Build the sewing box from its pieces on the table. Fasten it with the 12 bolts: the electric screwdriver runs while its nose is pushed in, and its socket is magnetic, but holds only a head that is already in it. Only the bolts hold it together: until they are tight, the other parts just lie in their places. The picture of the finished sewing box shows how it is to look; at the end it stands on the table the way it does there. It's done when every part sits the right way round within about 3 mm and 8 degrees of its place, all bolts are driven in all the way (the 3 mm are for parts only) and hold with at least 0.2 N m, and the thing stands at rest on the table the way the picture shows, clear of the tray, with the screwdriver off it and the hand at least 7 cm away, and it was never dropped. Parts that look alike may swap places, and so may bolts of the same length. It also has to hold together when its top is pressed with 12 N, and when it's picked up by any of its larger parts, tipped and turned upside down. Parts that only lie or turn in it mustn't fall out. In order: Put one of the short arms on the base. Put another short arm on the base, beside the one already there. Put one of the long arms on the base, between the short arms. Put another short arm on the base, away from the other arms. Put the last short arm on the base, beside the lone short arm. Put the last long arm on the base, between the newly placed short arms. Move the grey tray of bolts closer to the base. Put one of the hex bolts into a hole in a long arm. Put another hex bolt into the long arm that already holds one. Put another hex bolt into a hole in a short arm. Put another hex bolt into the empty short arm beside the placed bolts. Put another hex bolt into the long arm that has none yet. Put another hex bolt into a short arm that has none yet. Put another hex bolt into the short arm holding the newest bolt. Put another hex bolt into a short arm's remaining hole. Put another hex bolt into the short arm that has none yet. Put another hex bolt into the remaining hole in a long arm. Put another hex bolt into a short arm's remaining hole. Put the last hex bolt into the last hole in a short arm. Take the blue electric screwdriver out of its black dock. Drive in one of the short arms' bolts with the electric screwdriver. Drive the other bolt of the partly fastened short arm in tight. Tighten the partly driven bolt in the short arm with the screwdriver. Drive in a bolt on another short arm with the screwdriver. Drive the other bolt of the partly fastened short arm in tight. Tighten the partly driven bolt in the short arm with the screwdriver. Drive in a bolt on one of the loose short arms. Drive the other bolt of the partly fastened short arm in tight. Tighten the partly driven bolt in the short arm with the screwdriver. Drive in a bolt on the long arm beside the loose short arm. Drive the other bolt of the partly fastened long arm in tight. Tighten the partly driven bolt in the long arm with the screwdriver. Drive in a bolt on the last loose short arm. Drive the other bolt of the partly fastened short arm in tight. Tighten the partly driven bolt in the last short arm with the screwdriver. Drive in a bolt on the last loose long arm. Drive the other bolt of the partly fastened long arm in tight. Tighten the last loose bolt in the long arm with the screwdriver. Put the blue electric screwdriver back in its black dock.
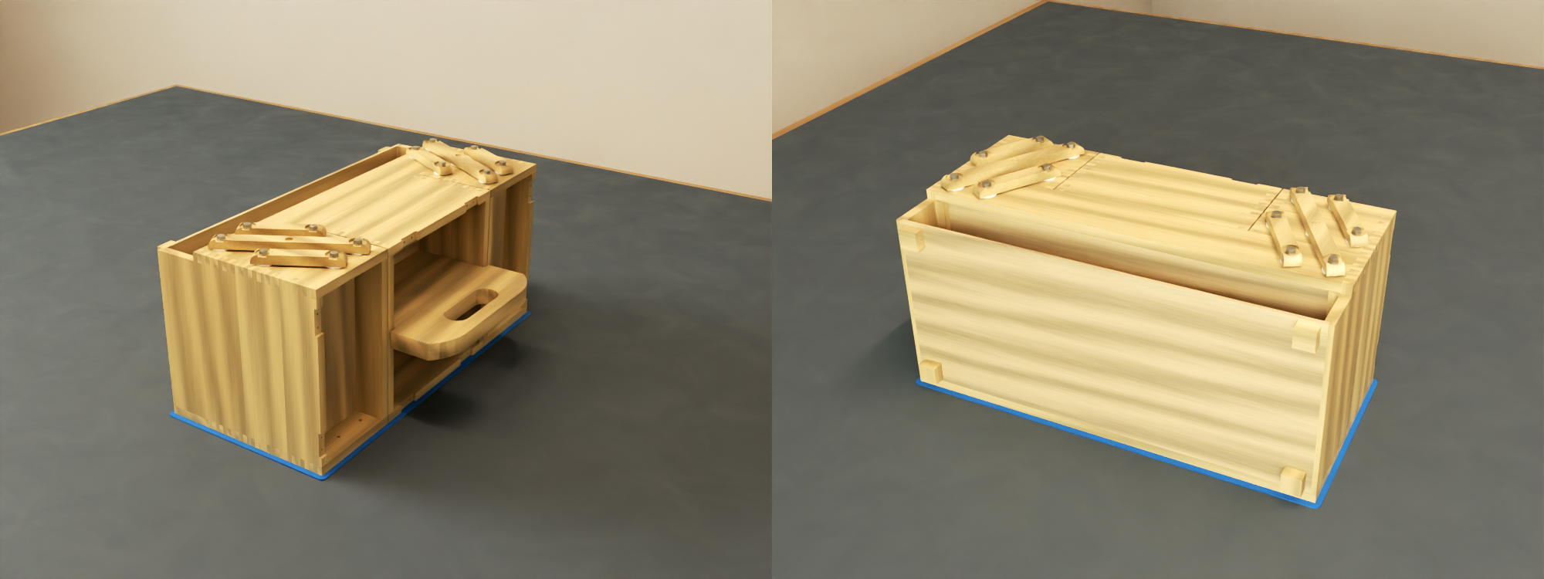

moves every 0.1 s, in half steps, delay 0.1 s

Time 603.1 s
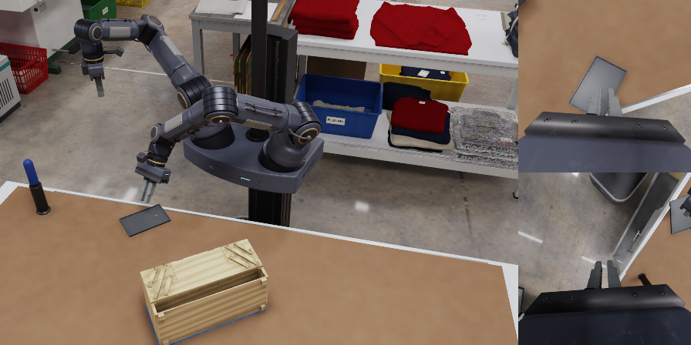C539 R363722636500600500531500405010e398689702 L409781562465584458423500564010e479679551

L543504500500558510500
L541510499496556513500e557504441
L538516501493556515500
L532520502493552517500
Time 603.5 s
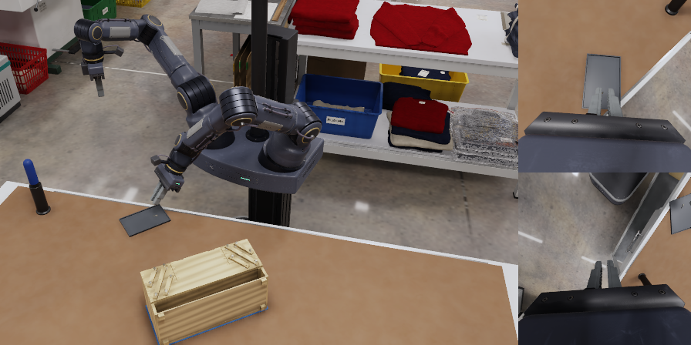C539 R363722636500600500531500405010e398689702 L417782561444579477457496590010e492679539

L526524503491542515500
L518526501494530513500
L510524502496520509500
L506518501497510506500
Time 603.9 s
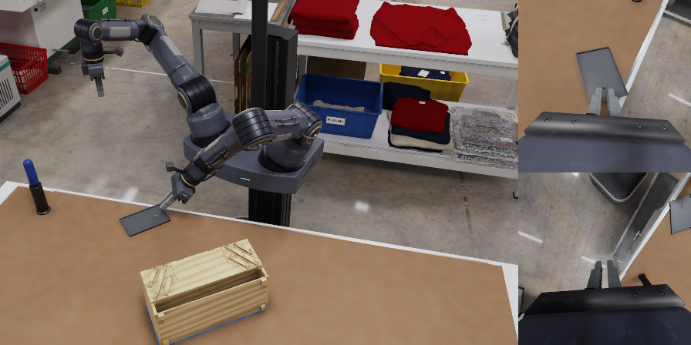C539 R363722636500600500531500405010e398689702 L421787562432573489482498598010e498687530

L502510500
hold
hold
L502500500
